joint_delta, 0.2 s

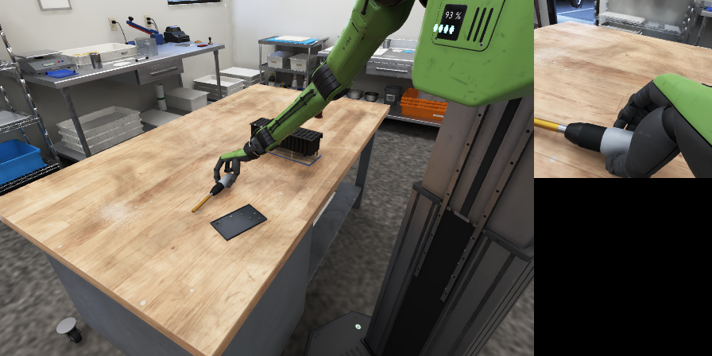R joints -19 43 47 12 92, 295 -590 32, 43 18 -89, 58 -81 12, 28, tips 15 24 124, 23 67 125, 7 66 125, -10 43 55. Torso joints 857. Base. Camera 521 270 606, -35 -77 -54, -91 42 0

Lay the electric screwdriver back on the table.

R519488470514483485t503522494i499488497m499491497r500500500
